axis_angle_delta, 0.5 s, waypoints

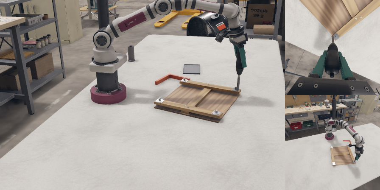R 595 145 927, 24 15 -96, -50 87 1, 36. Camera 624 -1317 1419, -30 86 -41, 95 31 -4

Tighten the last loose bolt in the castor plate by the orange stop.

position: -0.3 0.7 2.0; rotation: -0.83 -0.53 -0.19 0.6; gripper: 2.6
